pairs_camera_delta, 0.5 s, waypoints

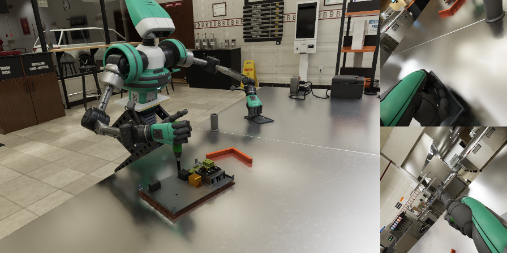R 4 -15 918, 87 -25 42, 47 18 -86, 0, tips 66 95 80, 22 46 77, 5 44 77, -11 42 75, -29 45 75. L 349 -41 1550, 6 94 32, -10 -32 94, 0, tips 18 -38 106, 19 -52 108, 7 -44 74, -10 -40 66, -22 -39 59. Base. Camera 484, -6 -94 -32

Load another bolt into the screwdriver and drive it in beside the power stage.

R: position x=+0 y=-1 z=+0 rotation rx=-0.2 ry=-0.1 rz=+0.2 thumb thumb_x=-2 thumb_y=+1 thumb_z=+0 index index_x=+0 index_y=+0 index_z=-3 middle middle_x=+0 middle_y=+1 middle_z=-4 ring ring_x=+0 ring_y=+0 ring_z=-3 little little_x=+0 little_y=+0 little_z=-1 | L: position x=+0 y=-6 z=-1 thumb thumb_x=+0 thumb_y=-3 thumb_z=-2 index index_x=+1 index_y=+4 index_z=-2 middle middle_x=+0 middle_y=+0 middle_z=-3 ring ring_x=+0 ring_y=+0 ring_z=-2 little little_x=+1 little_y=-1 little_z=-3 | base forward=+0 left=+0 turn_left=+0.0
